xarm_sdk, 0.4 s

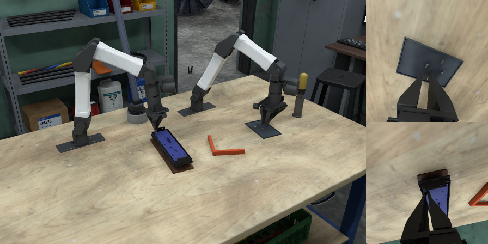R 220 -25 69, 27 0 -96, 15 99 4, 6. L 394 439 36, -1 0 -100, -100 -4 1, 15. Camera 1456 -687 853, -74 48 -48, 54 84 0
right.set_servo_cartesian([220.2, -24.8, 68.7, 177.4, 15.4, 170.4])
right.set_gripper_position(67)
left.set_servo_cartesian([393.6, 439.0, 35.6, 179.6, 0.0, -87.7])
left.set_gripper_position(176)

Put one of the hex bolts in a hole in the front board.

right.set_servo_cartesian([220.3, -24.1, 62.6, 178.3, 13.2, 170.8])
right.set_gripper_position(0)
left.set_servo_cartesian([393.6, 438.9, 35.6, 179.6, 0.0, -87.7])
